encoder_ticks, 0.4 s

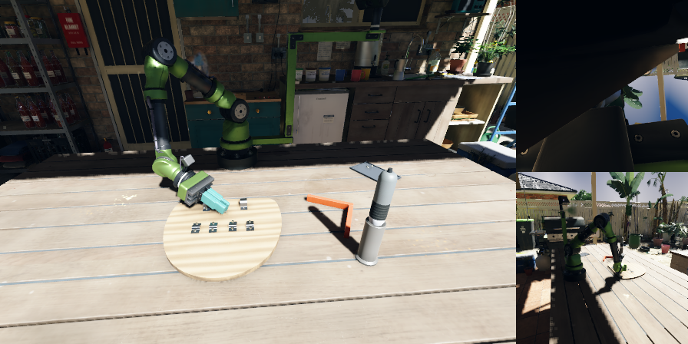R joints 55 47 18 123 53 68 -3, 365 -37 33, 50 78 -39, -84 54 0, 6. Camera 906 29 422, -88 5 -47, 7 100 -2
2673,2579,2249,3452,2651,2817,2018,6

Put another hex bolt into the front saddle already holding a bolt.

2581,2457,2192,3441,2562,2806,2157,3
